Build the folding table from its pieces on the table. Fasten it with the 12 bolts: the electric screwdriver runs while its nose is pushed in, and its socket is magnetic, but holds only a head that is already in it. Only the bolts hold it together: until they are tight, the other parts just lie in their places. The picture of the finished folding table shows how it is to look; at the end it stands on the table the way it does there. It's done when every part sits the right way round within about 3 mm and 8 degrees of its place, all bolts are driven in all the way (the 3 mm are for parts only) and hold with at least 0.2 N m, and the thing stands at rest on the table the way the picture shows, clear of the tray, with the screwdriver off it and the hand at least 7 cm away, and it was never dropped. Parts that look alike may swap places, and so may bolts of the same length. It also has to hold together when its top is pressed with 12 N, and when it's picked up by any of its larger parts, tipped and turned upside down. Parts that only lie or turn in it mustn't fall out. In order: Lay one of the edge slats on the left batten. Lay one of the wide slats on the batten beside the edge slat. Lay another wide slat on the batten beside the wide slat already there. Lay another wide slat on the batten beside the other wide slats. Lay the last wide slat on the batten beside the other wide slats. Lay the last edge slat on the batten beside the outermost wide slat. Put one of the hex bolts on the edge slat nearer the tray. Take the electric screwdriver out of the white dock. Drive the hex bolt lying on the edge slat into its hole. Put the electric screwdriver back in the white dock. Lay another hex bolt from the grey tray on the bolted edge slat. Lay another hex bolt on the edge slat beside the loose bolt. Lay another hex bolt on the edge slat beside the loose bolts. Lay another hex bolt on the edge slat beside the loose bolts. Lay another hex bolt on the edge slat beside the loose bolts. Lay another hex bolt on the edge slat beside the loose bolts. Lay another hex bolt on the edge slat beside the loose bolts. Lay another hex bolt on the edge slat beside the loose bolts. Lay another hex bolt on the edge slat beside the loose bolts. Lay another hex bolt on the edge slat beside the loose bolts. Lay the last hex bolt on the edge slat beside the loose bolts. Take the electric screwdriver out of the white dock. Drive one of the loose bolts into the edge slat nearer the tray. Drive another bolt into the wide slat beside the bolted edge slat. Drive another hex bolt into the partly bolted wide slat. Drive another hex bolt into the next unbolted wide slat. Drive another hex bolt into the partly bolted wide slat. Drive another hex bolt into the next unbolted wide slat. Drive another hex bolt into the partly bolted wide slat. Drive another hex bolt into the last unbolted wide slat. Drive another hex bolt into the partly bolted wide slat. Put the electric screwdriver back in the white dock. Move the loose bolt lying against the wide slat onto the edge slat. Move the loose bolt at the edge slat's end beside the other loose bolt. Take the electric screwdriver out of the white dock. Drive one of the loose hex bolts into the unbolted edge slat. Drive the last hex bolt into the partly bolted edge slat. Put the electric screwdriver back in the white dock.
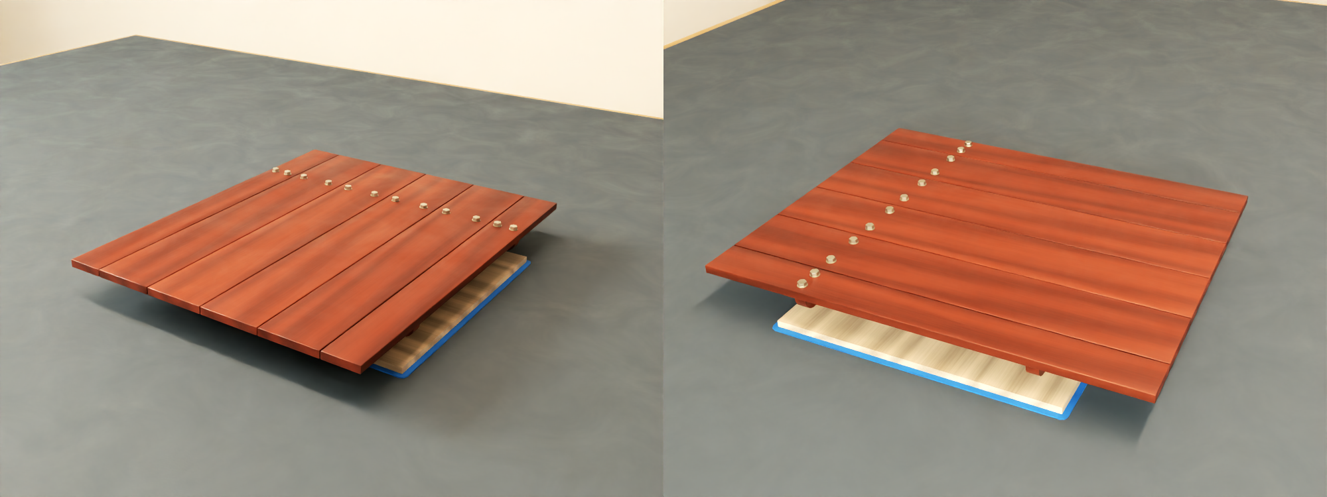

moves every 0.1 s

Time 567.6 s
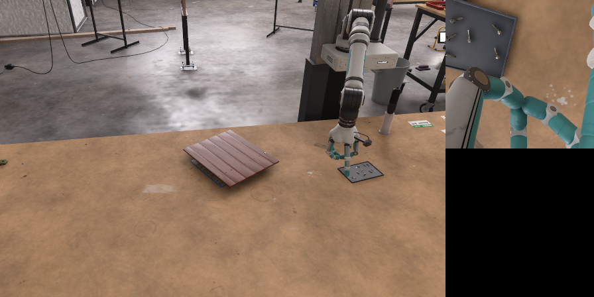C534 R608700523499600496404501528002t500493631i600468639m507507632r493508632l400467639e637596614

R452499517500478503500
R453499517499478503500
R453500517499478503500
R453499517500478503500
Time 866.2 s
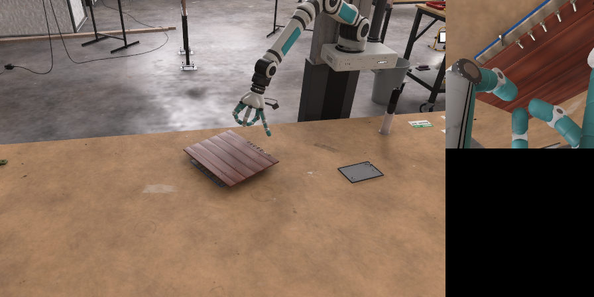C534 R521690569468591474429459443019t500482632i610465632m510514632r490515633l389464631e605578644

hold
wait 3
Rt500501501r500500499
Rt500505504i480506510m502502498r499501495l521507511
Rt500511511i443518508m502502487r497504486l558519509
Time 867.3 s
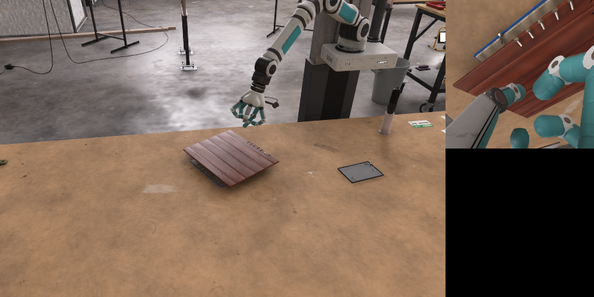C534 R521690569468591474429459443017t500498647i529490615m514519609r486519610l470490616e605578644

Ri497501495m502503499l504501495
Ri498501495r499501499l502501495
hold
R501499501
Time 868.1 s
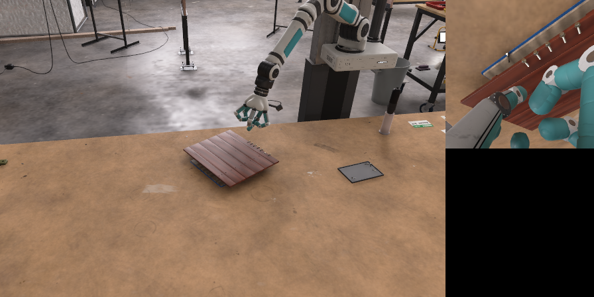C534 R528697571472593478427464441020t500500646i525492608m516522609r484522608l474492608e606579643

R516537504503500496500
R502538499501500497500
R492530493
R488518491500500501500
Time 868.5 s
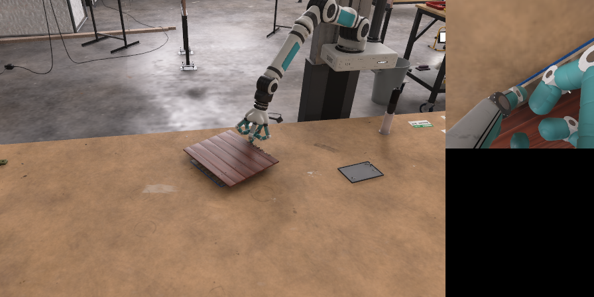C534 R528711569476595480426469441020t500500646i525492608m516522609r484522608l474492608e603589639

R489508492497500504500
R493503495495500506500
R496501498495500506500
R497501500496500504500
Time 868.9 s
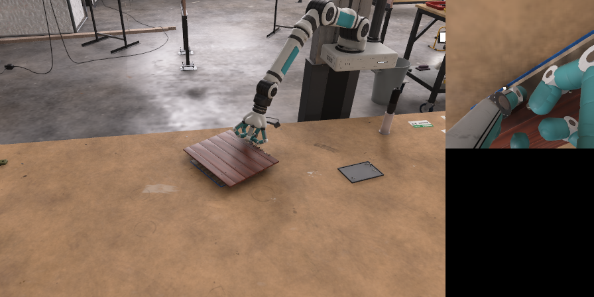C534 R525713567469592475428460443020t500500647i525492608m516522609r484522608l474492608e602592638

R497502502
R497501504500500500500
R498500504
R498499504501500499500
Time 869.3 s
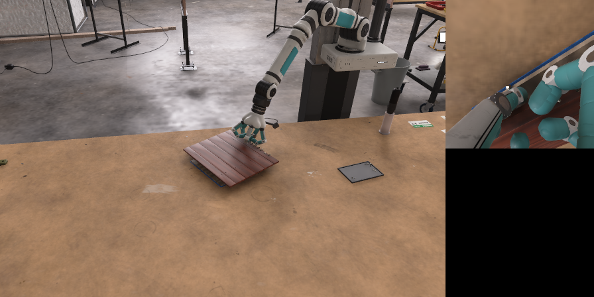C534 R523714568469592474428460443020t500501646i525492608m516522609r484522608l474492608e601592638

R498498505502500498500
R499498505
R500499505502500498500
R500499505502500497500
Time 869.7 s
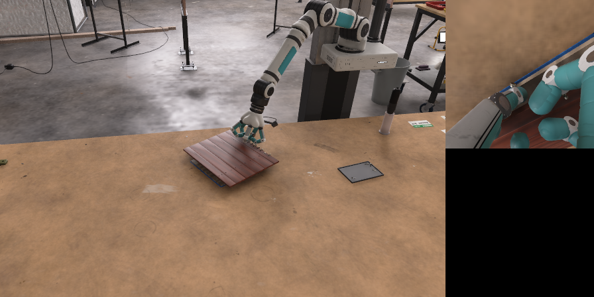C534 R523714570472593477427464442020t500501646i525492608m516522609r484522608l474492608e600593639

R500499505503500496500
R500499505503500497500
R501499505
R502499505t500498501
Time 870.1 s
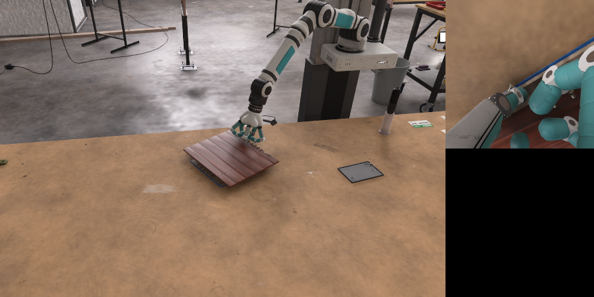C534 R523714572475595480426468441021t500501646i525492608m516522609r484522608l474492608e599594639

R503499505
R504499505t500497502
R504499505t500499501
R504499505
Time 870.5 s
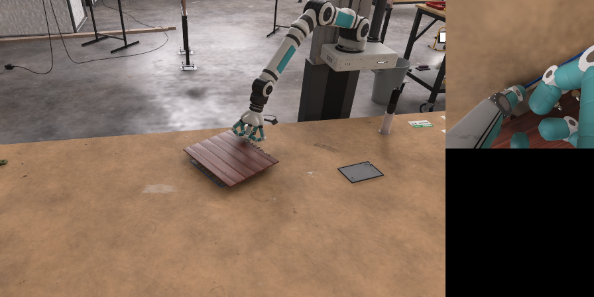C534 R524714573475595480426468441020t500499647i525492608m516522609r484522608l474492608e600592640

R504499505t500501499
R504500505
R504500505
R503499505
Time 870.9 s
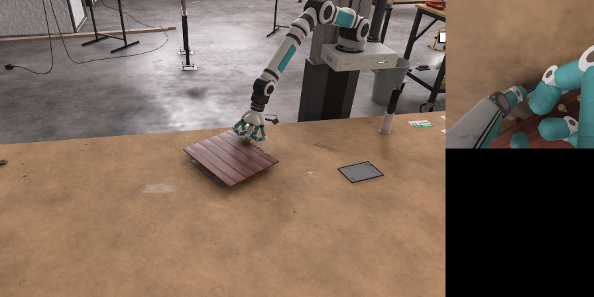C534 R525715575475595480426468441020t500500646i525492608m516522609r484522608l474492608e600591640

R499491501
R496483496
R497480493
R499481493
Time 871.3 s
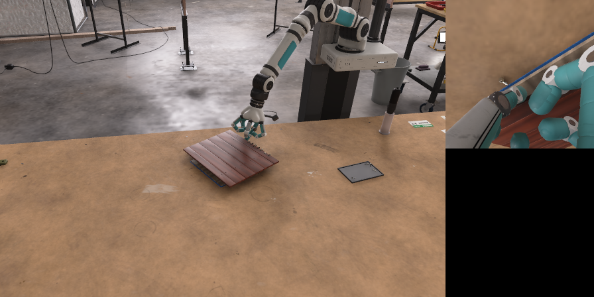C534 R524709573475595480426468441020t500500646i525492608m516522609r484522608l474492608e601589641

R501488496
R501495499
hold
hold
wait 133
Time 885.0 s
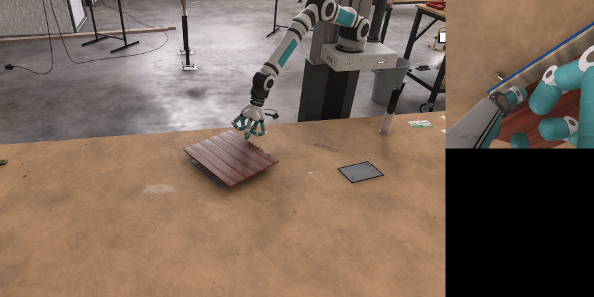C534 R524707572475595480426468441020t500500646i525492608m516522609r484522608l474492608e601588641

R502499508
R504500516
R500505516
R493512509
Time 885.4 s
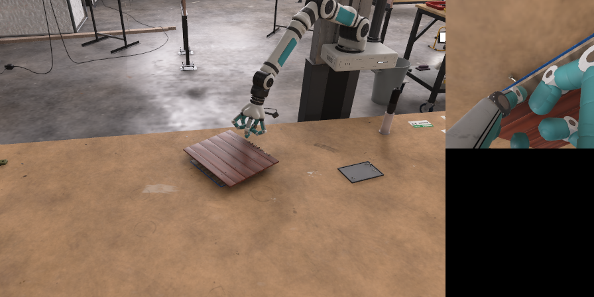C534 R524709577475595480426468441020t500500646i525492608m516522609r484522608l474492608e601586642

R491514503
R495510500
R499506499500500500500
R500505500
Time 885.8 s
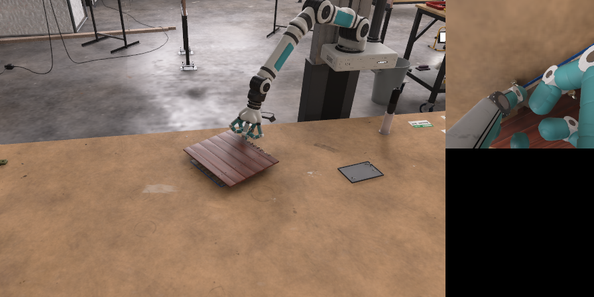C534 R522713577475595480426468441020t500500646i525492608m516522609r484522608l474492608e599591642

R501504501
R503504503
R505502504
R506500504
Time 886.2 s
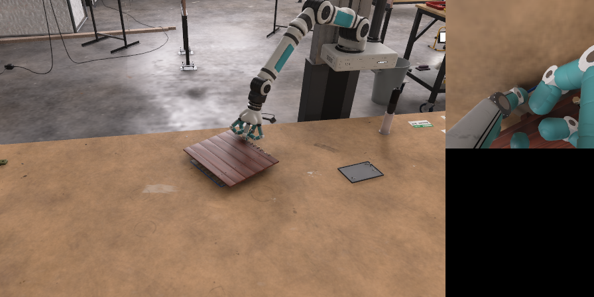C534 R523715578475595480426468441021t500502645i525492608m516522609r484522608l474492608e599591642

R507499505
R508500505t500498502
R508499505
R507499505t500496502
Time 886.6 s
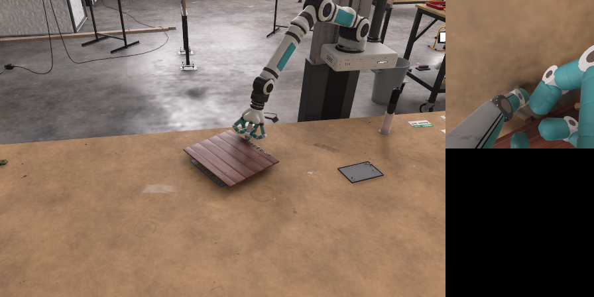C534 R526715580475595480426468441021t500502646i525492608m516522609r484522608l474492608e600589642

R507500505t500496502
R507500505t500495502
R507499505t500495503
R507499506t500494503
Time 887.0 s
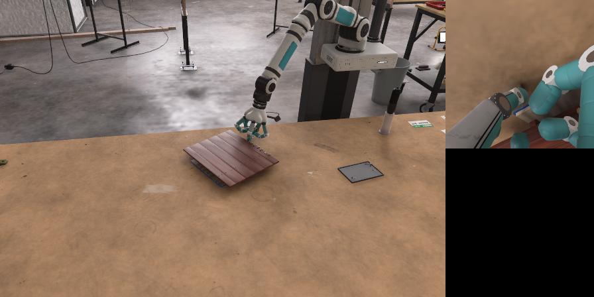C534 R528715581475595480426468441021t500501646i525492608m516522609r484522608l474492608e601586643

R507500506t500494503
R507501506
R507500506
R507500506t500494504
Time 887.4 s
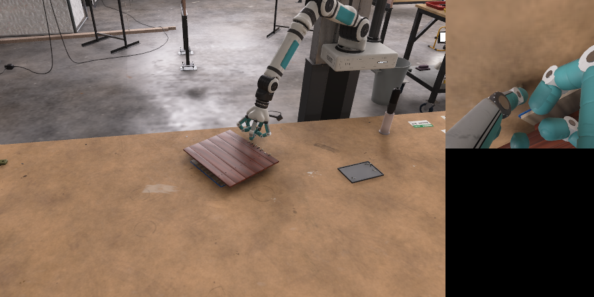C534 R531715583475595480426468441020t500501646i525492608m516522609r484522608l474492608e602584643

R507500506
R508501506t500493504
R508501506
R508501506
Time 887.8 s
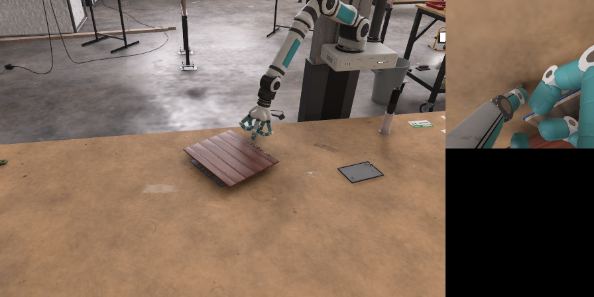C534 R533715585475595480426468441021t500502646i525492608m516522609r484522608l474492608e602582644

R508500506
R508500506t500492504
R505498504
R501495501t500492504
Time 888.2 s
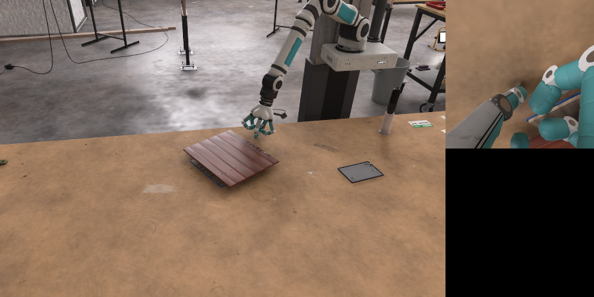C534 R536714587475595480426468441020t500499647i525492608m516522609r484522608l474492608e603580645

R497491498t500492504
R494488496t500493503
R495485494t500501499
R497484492t500506497
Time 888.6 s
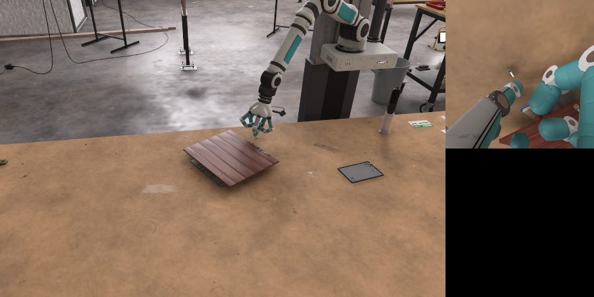C534 R534709585475595480426468441024t500494649i525492608m516522609r484522608l474492608e604579645

R499488494t500507497
R500494498t500504498
hold
Rt500501499
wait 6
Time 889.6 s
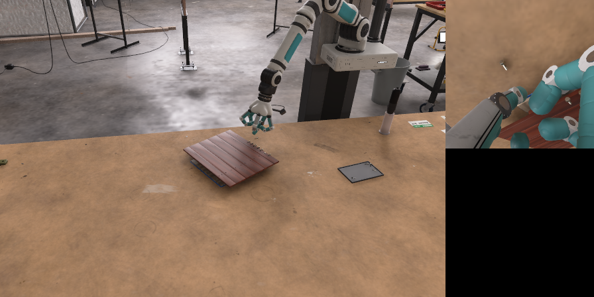C534 R533707583475595480426468441020t500500646i525492608m516522609r484522608l474492608e605578645

R501494501
R501487501
R501478501
R502470501
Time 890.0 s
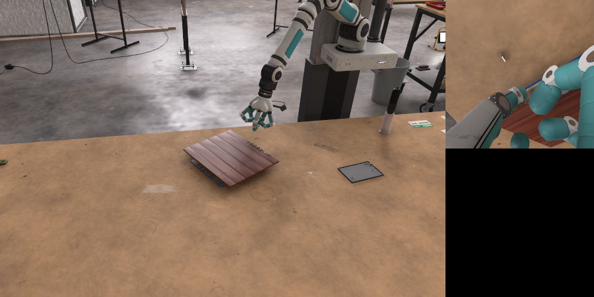C534 R534701583475595480426468441020t500500646i525492608m516522609r484522608l474492608e606575646

R502469501
R502475501
R501485501
R501493501
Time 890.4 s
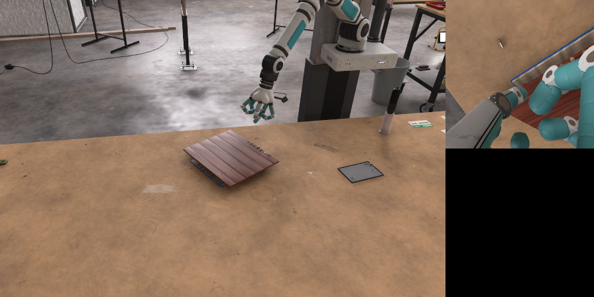C534 R534692583475595480426468441020t500500646i525492608m516522609r484522608l474492608e609569649

hold
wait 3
Rt500492503i503499508m501501505r499501505l497499508
Rt500472509i522493528m508510525r492511525l478493528
Rt500439508i554483535m523531538r477532538l446482535
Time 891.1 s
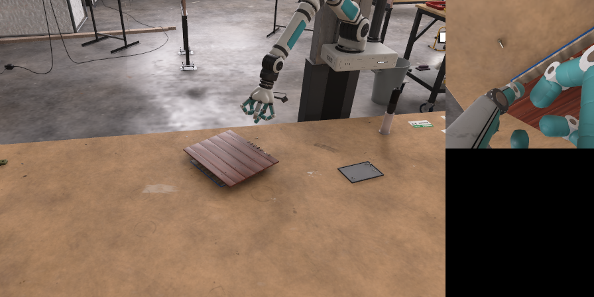C534 R534692583475595480426468441031t500489651i530490620m517524618r483524618l469490621e609569649

Rt500428499i575475514m533545530r467545530l424475513
Rt500442491i561480495m528539512r472539512l438480493
Ri535488485
Rt500487495r494508498
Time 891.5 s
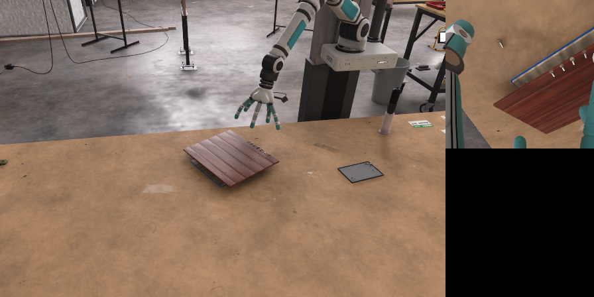C534 R534692583475595480426468441157t500414648i607465634m551571648r449570647l393465634e609569649

Ri506498495l496498497
Rl497499498
Rl497499498
R501499501500501499500t500506500m499498500r501498500
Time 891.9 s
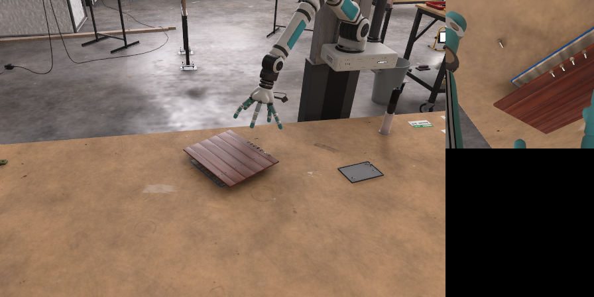C534 R534692583475595480426468441158t500410646i613463629m553573647r447573647l388463630e609569649

R501501502501503497500m497496499r503496500
R502504504503505494500t500506500m496495499r504494500
R504507505505508490500t500505500m496494500r505493500
R505510507506511488500t500505500m497496500r503496500
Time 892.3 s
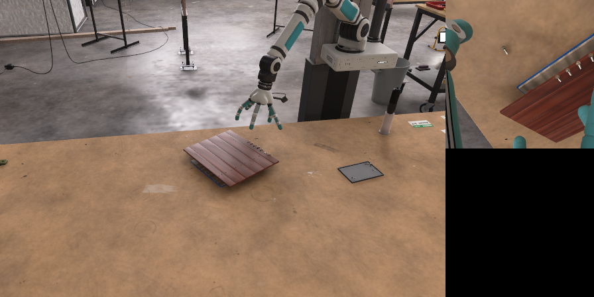C534 R535694584483597486419478445148t500418647i613463629m548566647r452566647l387463629e607572647

R505512508508513486500t500507500m497495500r503496500
R505511507508512487500t500508500m495494500r504494500
R504506504505507493500t500508500m494492500r506492500
Rt500507500m494491500r506491500
